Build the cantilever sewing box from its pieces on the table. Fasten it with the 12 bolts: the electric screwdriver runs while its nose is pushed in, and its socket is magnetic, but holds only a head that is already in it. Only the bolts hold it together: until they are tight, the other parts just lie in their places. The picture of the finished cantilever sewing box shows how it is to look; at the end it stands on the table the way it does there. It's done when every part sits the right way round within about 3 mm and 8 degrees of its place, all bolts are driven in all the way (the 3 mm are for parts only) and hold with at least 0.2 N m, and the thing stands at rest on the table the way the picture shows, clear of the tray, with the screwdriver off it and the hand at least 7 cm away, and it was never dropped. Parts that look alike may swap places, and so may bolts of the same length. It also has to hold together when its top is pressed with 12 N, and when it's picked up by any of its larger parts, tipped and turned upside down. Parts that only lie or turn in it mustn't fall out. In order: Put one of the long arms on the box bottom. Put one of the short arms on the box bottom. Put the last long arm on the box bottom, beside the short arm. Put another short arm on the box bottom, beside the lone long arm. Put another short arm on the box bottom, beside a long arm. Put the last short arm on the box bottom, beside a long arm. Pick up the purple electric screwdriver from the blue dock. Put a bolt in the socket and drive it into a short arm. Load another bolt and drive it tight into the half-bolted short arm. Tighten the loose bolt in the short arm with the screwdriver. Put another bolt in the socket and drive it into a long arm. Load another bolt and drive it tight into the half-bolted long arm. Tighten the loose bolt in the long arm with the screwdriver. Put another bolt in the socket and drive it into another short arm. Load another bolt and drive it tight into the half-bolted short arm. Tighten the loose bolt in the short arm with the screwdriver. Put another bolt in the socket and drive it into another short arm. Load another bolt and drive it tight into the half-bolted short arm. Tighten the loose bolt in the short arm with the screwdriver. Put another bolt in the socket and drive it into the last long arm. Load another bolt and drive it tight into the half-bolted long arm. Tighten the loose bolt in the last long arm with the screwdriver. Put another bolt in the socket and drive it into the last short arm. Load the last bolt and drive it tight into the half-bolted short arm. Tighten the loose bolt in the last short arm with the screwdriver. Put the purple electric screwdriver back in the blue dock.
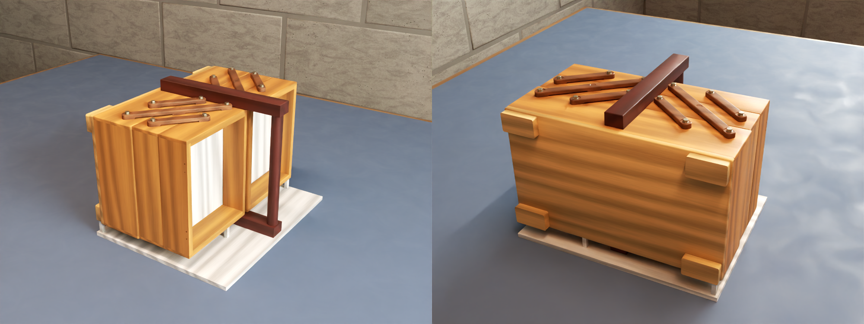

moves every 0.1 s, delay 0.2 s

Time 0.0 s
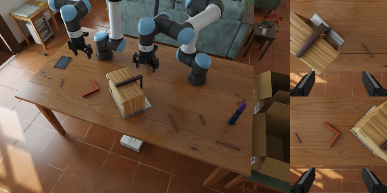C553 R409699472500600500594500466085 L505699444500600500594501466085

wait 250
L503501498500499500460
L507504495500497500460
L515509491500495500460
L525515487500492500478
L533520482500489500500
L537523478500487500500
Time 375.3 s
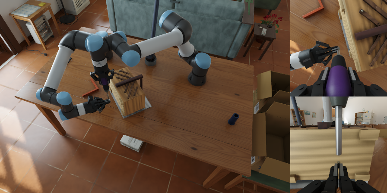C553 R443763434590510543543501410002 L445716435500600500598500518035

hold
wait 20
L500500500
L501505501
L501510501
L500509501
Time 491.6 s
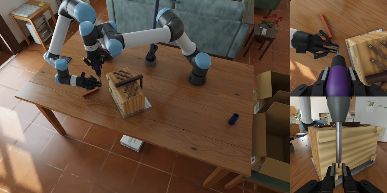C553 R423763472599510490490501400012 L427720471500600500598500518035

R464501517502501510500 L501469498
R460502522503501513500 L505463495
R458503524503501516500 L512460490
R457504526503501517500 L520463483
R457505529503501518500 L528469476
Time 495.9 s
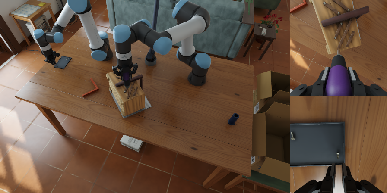C553 R311784548500600499473499404012 L478698428500600500598500518035

L499503501
L499504501
L500504501
L501503500
L500503500
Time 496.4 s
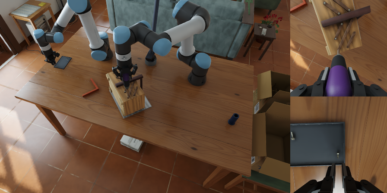C553 R311784548500600499473499404012 L478700429500600500598500518035

L500502500
L500502500
L500501500
L500502500
L501502500
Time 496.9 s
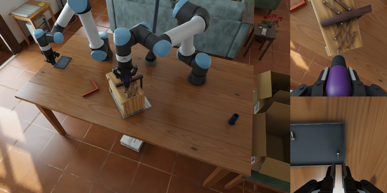C553 R311784548500600499473499404012 L478702429500600500598500518035

L501503500
L500503500
L500499500
hold
hold
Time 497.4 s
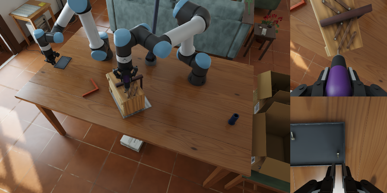C553 R311784548500600499473499404012 L478704429500600500598500518035

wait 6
L500501500
L500502500
L500504500
L500505500
L500504500
L500504500
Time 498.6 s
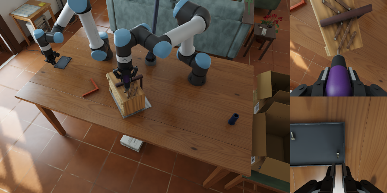C553 R311784548500600499473499404012 L478704429500600500598500518035

hold
hold
L500503500
hold
hold
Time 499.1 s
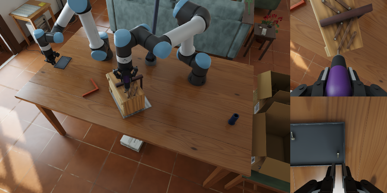C553 R311784548500600499473499404012 L478704429500600500598500518035

hold
hold
hold
hold
hold
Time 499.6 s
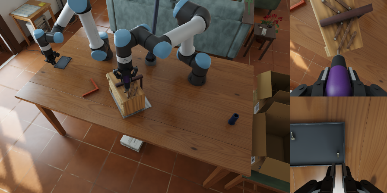C553 R311784548500600499473499404012 L478704429500600500598500518035

hold
hold
hold
hold
L500503500
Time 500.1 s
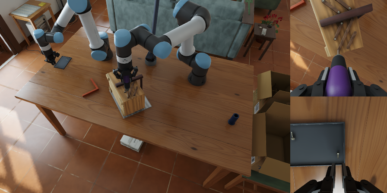C553 R311784548500600499473499404012 L478704429500600500598500518035

L500504500
hold
hold
hold
hold
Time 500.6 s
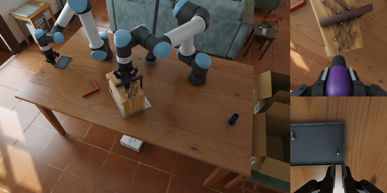C553 R311784548500600499473499404012 L478705429500600500598500518035

hold
hold
hold
hold
hold
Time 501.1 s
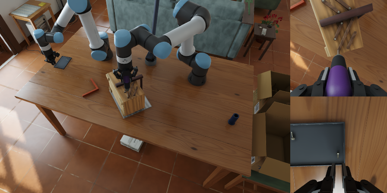C553 R311784548500600499473499404012 L478705429500600500598500518035

hold
hold
hold
hold
R501501500500501500500
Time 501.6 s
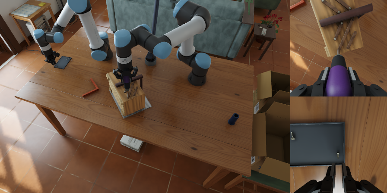C553 R311784548500600499473499404012 L478705429500600500598500518035

R503502499
R504502499500501500500
R504502499500502500500
R504502499501502500500
R504503499501502500500
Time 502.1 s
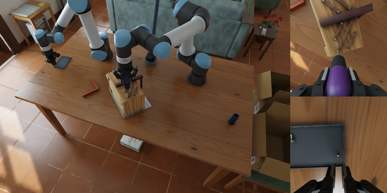C553 R312784548500600499472499404012 L478705429500600500598500518035

R504503500500502500500
R504503500500502500500
R503503499
R502504499
R501505500
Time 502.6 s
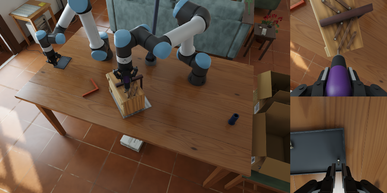C553 R314786547500600500468500405012 L478705429500600500598500518035

R500505500
R500504500
R500503500500501500495
R500500500500500500500 L500499500
hold
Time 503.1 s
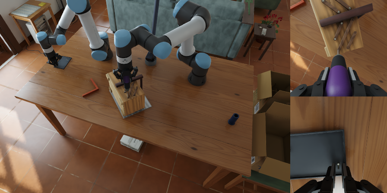C553 R315788547500600500468500405012 L478705429500600500598500518035

hold
hold
hold
hold
R501501501
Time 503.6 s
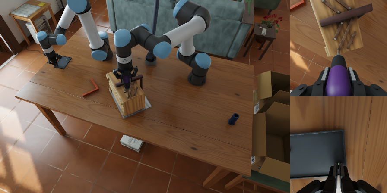C553 R315788547500600500468500405004 L478704429500600500598500518035

R501500503
R502501504
R503501504
R504501504
R503501504
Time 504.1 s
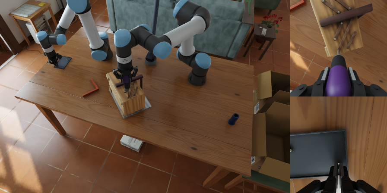C553 R315788548500600500468500405003 L478704429500600500598500518035

R502501502
R501501501500500500504
R500500500
R500499500
R498496500
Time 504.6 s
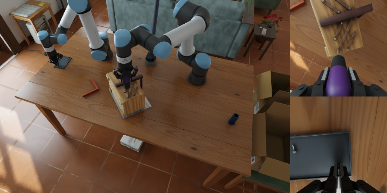C553 R316788550500600500468500405007 L478704429500600500598500518035

R496495501
R495495502
R496496502
hold
R499499500
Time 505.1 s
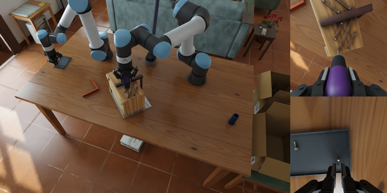C553 R315786550500600500468500405010 L478704429500600500598500518035

hold
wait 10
R501501500500503500500
R502502500500506500500
R502503500500505500500
R501504500500503500500
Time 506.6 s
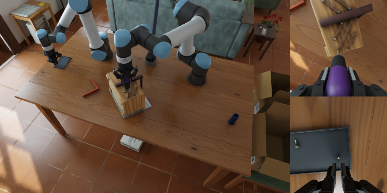C553 R314785550500600500466500406010 L478704429500600500598500518035

R501505500
R501505500
R500505500
R500505500
R500505500
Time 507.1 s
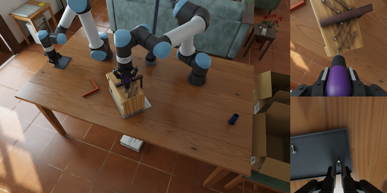C553 R315788550500600500461500408010 L478704429500600500598500518035

R500504500500500500490
R500500500 L500499500
hold
hold
hold
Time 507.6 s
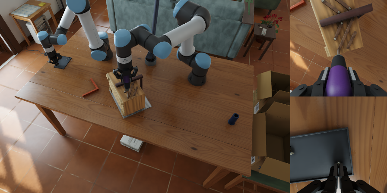C553 R315789550500600500461500408002 L478704429500600500598500518035

hold
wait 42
R501499499 L500498500
R502496498 L500496500
R506491495499500498500 L500492500
R514487490499499494500 L500486500
